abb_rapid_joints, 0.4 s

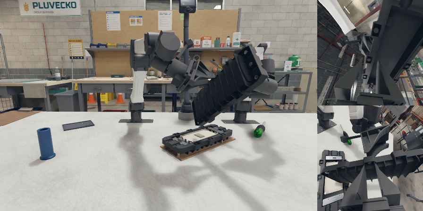R joints 20 29 63 57 34 80, 432 13 274, -1 88 -47, 68 35 65, 27. L joints 12 9 132 -76 37 70, 416 59 260, 36 -90 26, 68 7 -73, 40. Camera 1019 -143 312, -97 -3 -22, -3 100 0
T_ROB_R: MoveAbsJ [20.1,28.6,62.8,56.5,34.0,79.9], vmax, fine, tool0;
T_ROB_R: g_MoveTo 27.1;
T_ROB_L: MoveAbsJ [12.1,9.2,131.9,-76.3,36.9,69.9], vmax, fine, tool0;
T_ROB_L: g_MoveTo 40.2;

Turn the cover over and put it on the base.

T_ROB_R: g_MoveTo 16.8;
T_ROB_L: MoveAbsJ [8.4,8.2,135.6,-80.6,34.4,72.4], vmax, fine, tool0;
